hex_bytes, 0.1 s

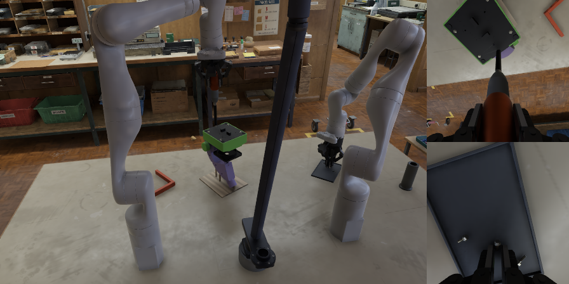R 497 785 1157, 0 100 0, -63 0 78, 8. L -8 369 1095, 2 94 33, -100 1 4, 34. Camera 813, -2 50 87, 100 3 0

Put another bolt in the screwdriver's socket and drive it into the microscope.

800800800800800800F7B8067FA8037FA807803FFE
